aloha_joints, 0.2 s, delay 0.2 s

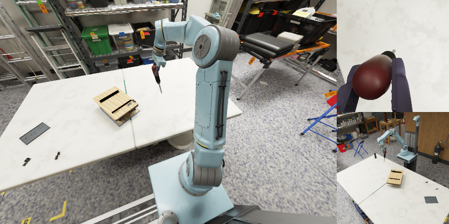R joints 24 31 33 78 -23 86 66, 611 30 347, 4 32 -95, 100 5 6, 34. Torso joints 483. Base. Camera 11 159 704, 59 -21 -78, -34 -94 0
[0.414, 0.534, 0.583, 1.354, -0.401, 1.494, 1.157, 0.48, 0.483, 0.000, 0.000, 0.000]

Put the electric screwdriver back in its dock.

[0.574, 0.543, 0.601, 1.334, -0.573, 1.726, 0.644, 0.36, 0.483, 0.000, 0.000, 0.000]
